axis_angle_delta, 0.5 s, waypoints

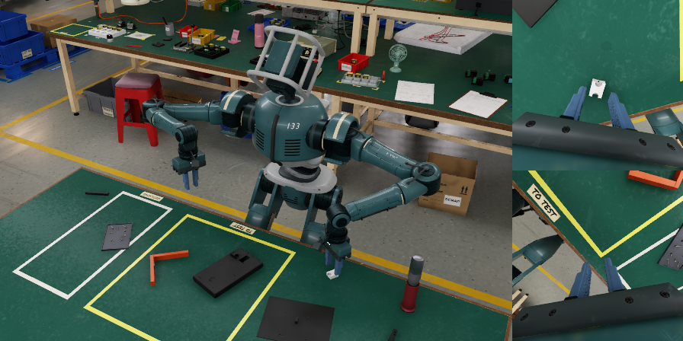R 319 -249 172, 0 0 -100, 91 -42 0, 24. L 337 323 40, -1 0 -100, -56 -83 0, 40. Base. Camera 1548 721 1202, -74 -42 -53, -49 87 -1

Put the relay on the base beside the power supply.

right position: 0.0 0.0 0.0
left position: 0.1 0.1 -2.5; rotation: -0.13 -0.53 -0.84 0.2
base: 0.0 0.0 0.0
